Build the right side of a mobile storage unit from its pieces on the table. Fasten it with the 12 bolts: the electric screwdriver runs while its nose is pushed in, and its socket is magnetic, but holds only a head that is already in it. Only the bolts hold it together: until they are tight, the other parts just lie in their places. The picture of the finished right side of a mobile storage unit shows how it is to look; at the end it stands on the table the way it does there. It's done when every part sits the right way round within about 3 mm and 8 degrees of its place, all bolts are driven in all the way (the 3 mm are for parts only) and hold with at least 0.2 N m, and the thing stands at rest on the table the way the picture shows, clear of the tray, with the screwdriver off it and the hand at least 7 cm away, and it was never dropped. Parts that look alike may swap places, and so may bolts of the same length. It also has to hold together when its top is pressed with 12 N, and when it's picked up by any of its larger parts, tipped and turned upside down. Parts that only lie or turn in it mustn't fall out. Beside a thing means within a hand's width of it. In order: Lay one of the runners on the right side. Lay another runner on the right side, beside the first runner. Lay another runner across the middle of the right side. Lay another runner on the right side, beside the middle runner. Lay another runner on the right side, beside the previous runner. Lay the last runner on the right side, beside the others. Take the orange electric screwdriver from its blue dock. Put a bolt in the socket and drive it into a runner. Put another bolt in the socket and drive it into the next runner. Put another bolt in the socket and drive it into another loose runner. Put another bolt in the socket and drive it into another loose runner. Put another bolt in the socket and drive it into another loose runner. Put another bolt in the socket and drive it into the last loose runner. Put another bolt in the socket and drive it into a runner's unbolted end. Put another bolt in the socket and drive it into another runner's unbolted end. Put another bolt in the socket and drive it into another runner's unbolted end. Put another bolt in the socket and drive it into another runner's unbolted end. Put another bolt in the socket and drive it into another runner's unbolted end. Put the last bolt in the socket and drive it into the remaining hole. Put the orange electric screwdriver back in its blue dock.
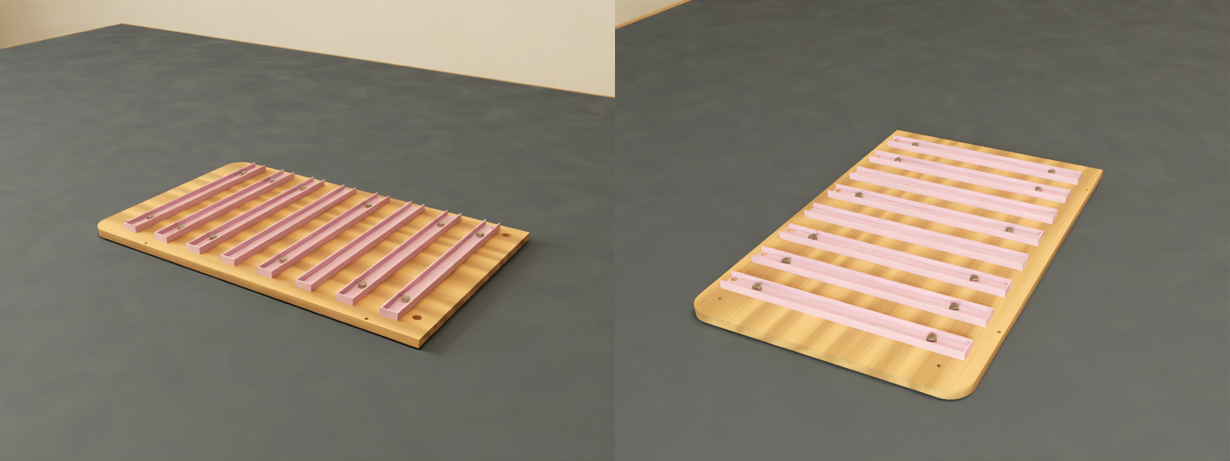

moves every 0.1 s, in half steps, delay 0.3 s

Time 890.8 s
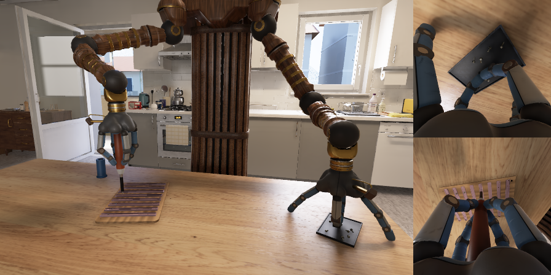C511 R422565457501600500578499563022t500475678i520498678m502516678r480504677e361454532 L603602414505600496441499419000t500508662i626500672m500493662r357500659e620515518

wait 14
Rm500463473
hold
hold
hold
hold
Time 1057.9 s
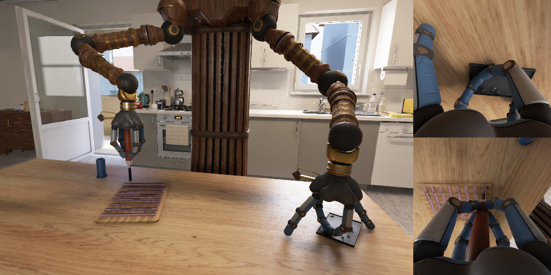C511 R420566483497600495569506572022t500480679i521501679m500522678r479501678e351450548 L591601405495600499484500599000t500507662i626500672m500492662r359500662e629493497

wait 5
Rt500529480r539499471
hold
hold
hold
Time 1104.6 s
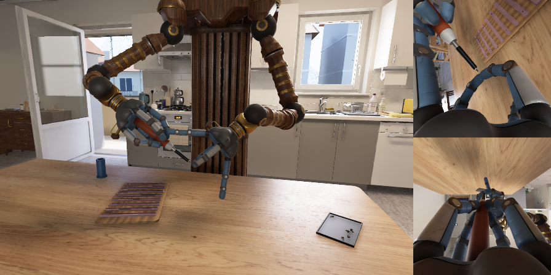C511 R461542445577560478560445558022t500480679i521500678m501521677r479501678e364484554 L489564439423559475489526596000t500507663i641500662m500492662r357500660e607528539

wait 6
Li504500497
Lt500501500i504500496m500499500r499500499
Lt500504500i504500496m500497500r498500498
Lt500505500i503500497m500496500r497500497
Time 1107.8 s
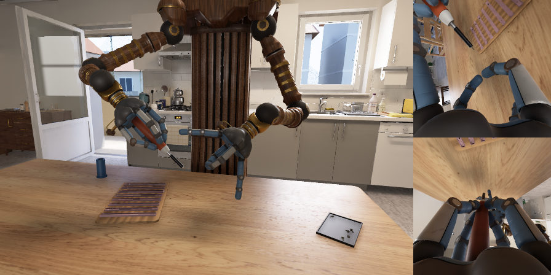C511 R459546441564575482567457560022t500480679i521500678m500521677r479501678e363473542 L506566436429565475482518597005t500512663i645500658m500488663r354500657e614525541

R498516476501494532500 L586522477523480484500
R500518478501492534500 L586522477521480484500
R498518478503492534500 L586522477520480484500
R498516476503492532500 L586520477520478484500e521480468
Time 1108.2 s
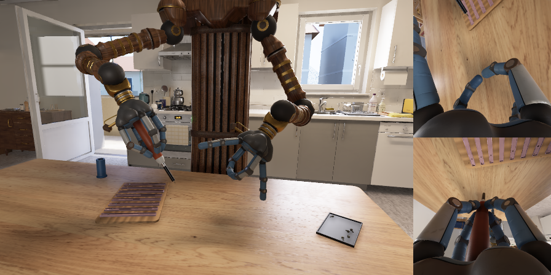C511 R457551435545588486573473563022t500480679i521500678m500521677r479501678e367461527 L526572431441577478468503595005t500512663i645500658m500488663r354500657e619522538

R498518476503492532500 L586520477520478484500
R500518476505492533500e565468427 L586520475518478481500
R500520476505492533500 L587522473518476481500
R498520478503492530500 L589522474516476483500e515478463
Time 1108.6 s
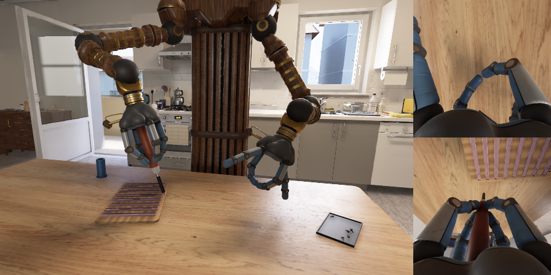C511 R456557428519598491573492568022t500480679i521500678m500521677r479501678e377454512 L548578425455588483451492587005t500512663i645500658m500488663r354500657e623519533

R496522482504494526500 L586524475516476483500
R495518490503496516500 L588522478514474481500
R496514498499498506500m500459469 L586520475512474479500e511474461
R498508504 L586518475512474479500
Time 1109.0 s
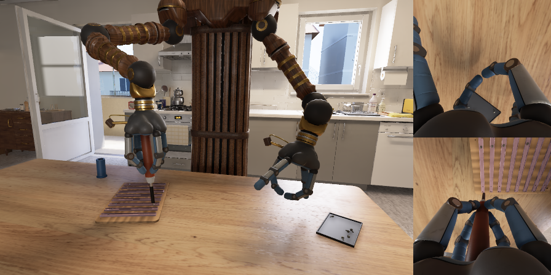C511 R455562423500600495570504571022t500480679i521500678m500521677r479501678e391450499 L566584419468594487437489577005t500512663i645500658m500488663r354500657e627514526

L584520475512474481500
L582522477512476481500e502474454
L578520477512476481500
L570516478510478483500
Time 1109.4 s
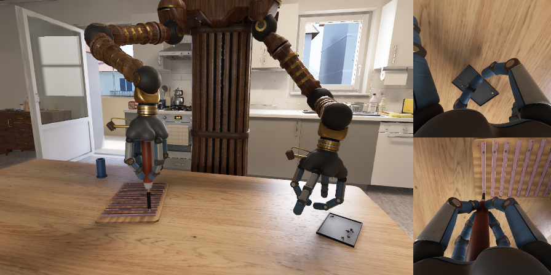C511 R455565423498600495569505572022t500480679i521500678m500521677r479501678e393451498 L586589414484598492421492561005t500512663i645500658m500488663r354500657e629509519

L558514485507482485500
R498496504 L539508491503488488500e497482470
L522502496501494494500
R498496504r539500471 L510498499500498496500
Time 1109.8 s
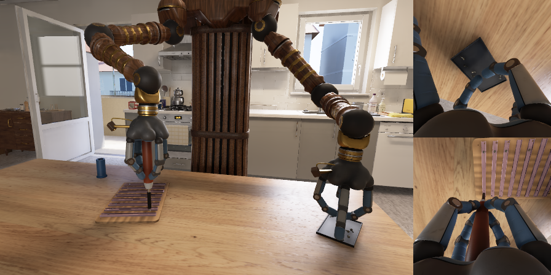C511 R455565423498600495569506572022t500480679i521500678m500521677r479501678e393451498 L603594409497600499411497546005t500512663i645500658m500488663r354500657e629504510

hold
L498498502
Rt500528482r539499471
hold
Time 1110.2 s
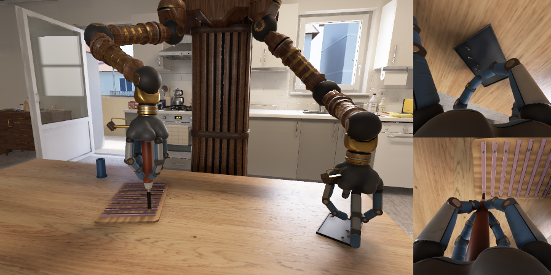C511 R455565423498600495569506572022t500480679i521500678m500521677r479501678e393451498 L606594408500600500410500544005t500512663i645500658m500488663r354500657e629503508

hold
hold
hold
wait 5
Ri459501469
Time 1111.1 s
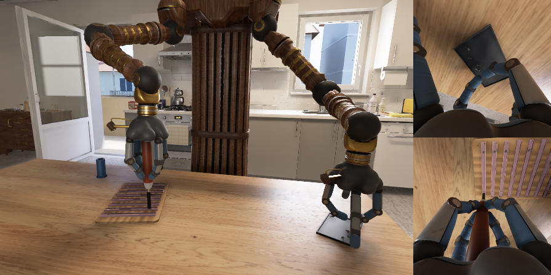C511 R455565423498600495569505572022t500480679i521500678m500521677r479501678e393451498 L606594408500600500410500544005t500512663i645500658m500488663r354500657e629503508

hold
hold
hold
hold
hold
hold
Rm500459468
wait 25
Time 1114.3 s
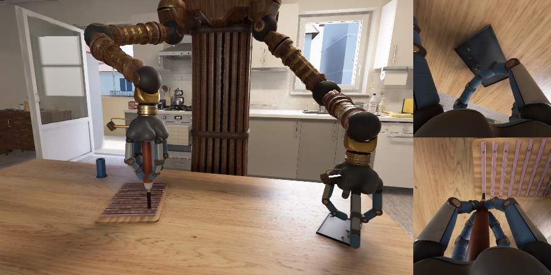C511 R455565423498600495569505572022t500480679i521500678m500521677r479501678e393451498 L606594408500600500410500544005t500512663i645500658m500488663r354500657e629503508

hold
hold
hold
hold
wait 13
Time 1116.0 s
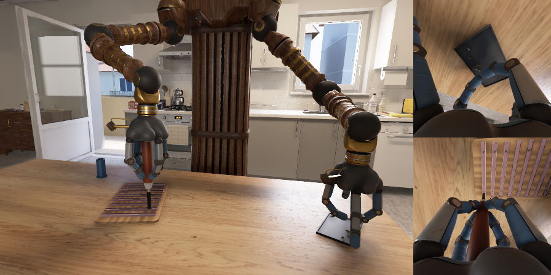C511 R455565423498600495569505572022t500480679i521500678m500521677r479501678e393451498 L606594408500600500410500544005t500512663i645500658m500488663r354500657e629503508

hold
hold
hold
hold
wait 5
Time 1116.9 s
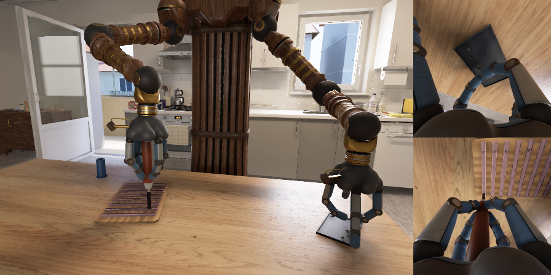C511 R455565423498600495569505572022t500480679i521500678m500521677r479501678e393451498 L606594408500600500410500544005t500512663i645500658m500488663r354500657e629503508

hold
hold
hold
hold
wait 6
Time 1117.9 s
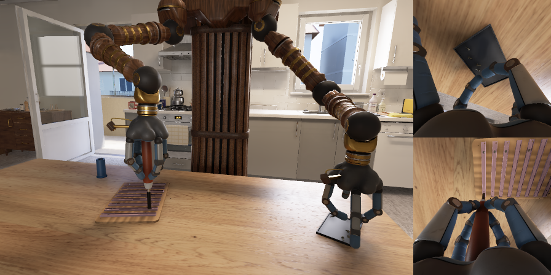C511 R455565423498600495569505572022t500480679i521500678m500521677r479501678e393451498 L606594408500600500410500544005t500512663i645500658m500488663r354500657e629503508

hold
hold
hold
hold
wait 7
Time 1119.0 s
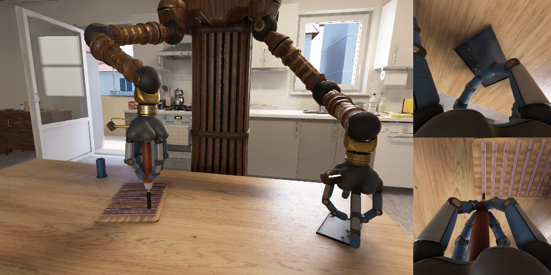C511 R455565423498600495569505572022t500480679i521500678m500521677r479501678e393451498 L606594408500600500410500544005t500512663i645500658m500488663r354500657e629503508

hold
hold
hold
hold
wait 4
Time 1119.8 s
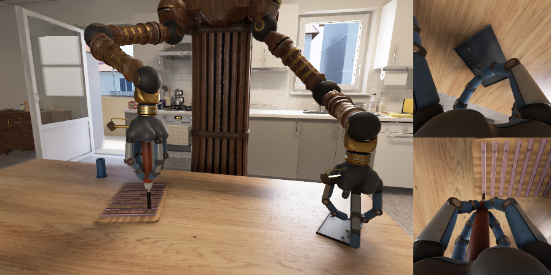C511 R455565423498600495569505572022t500480679i521500678m500521677r479501678e393451498 L606594408500600500410500544005t500512663i645500658m500488663r354500657e629503508

hold
Rm501459468
hold
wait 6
Rm500459468
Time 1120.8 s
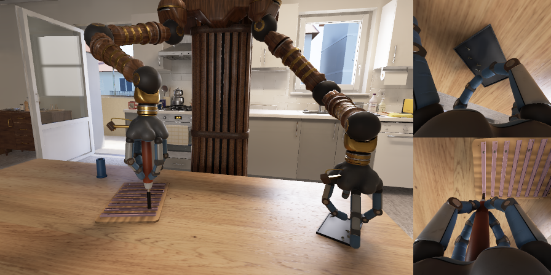C511 R455565423498600495569505572022t500480679i521500678m501521677r479501678e393451498 L606594408500600500410500544005t500512663i645500658m500488663r354500657e629503508

hold
hold
hold
hold
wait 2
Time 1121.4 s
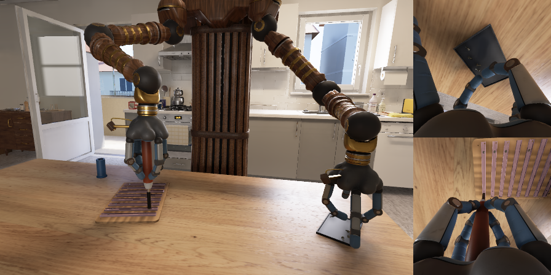C511 R455565423498600495569505572022t500480679i521500678m500521677r479501678e393451498 L606594408500600500410500544005t500512663i645500658m500488663r354500657e629503508

hold
hold
hold
hold
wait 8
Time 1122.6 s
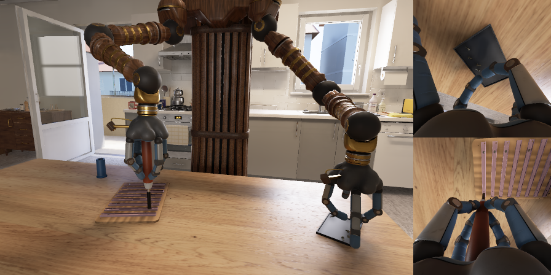C511 R455565423498600495569505572022t500480679i521500678m500521677r479501678e393451498 L606594408500600500410500544005t500512663i645500658m500488663r354500657e629503508

hold
hold
hold
hold
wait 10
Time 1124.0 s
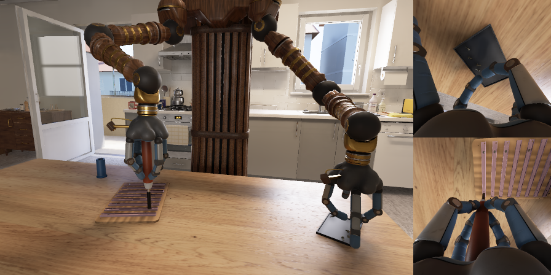C511 R455565423498600495569505572022t500480679i521500678m500521677r479501678e393451498 L606594408500600500410500544005t500512663i645500658m500488663r354500657e629503508

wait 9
R498500502 L496502498
R496506504 L495510493
R494510503 L491518487
R494510501 L489522483
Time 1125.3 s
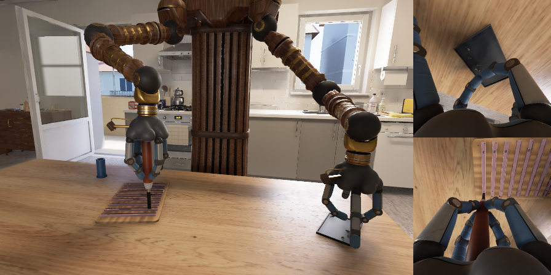C511 R455565423498600495569506572022t500480679i521500678m500521677r479501678e393451498 L606594408500600500410500544005t500512663i645500658m500488663r354500657e629503508

R496506502 L489518489
L490512499
R500498504 L487504507
L483498511
